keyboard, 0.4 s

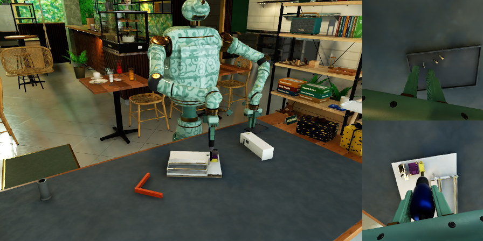R 151 576 1165, 1 100 0, 3 0 -100, 35. L 476 709 1590, 0 100 0, 95 0 32, 16. Base. Camera 1505, 0 39 92, 100 0 0

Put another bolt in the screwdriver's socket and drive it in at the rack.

R> x10 L> a4 r12 k1 e36 x2
